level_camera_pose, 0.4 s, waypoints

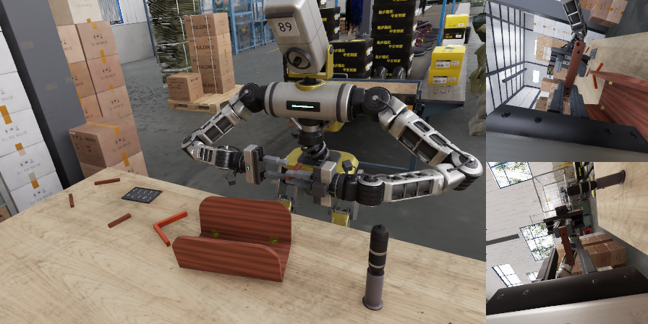R 77 443 847, 85 0 -52, 0 100 0, 36. L 90 443 800, -86 0 52, 1 100 0, 13. Base. Camera 1462, -4 43 90, 100 10 0
R519611462585500448500600500036 L523611450414500552501600500013 B500500500

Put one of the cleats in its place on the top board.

R523611460585500448500600500036 L523611450414500552501600500000
